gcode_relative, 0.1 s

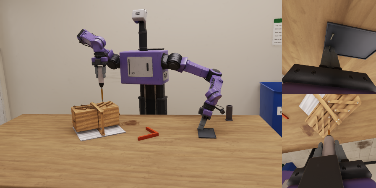R 426 -150 1085, 1 0 -100, 26 -97 0, 36. L 361 490 779, 8 -32 -94, 97 24 0, 4. Base. Camera 1859 766 1324, -89 -40 -21, -40 92 -4

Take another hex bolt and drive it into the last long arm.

T1 G91 G1 X0.0 Y0.0 Z0.0 A0.0 B0.0 C0.0 S1.3
T2 G91 G1 X0.7 Y-0.2 Z-1.0 A3.1 B0.9 C0.0 S7.1
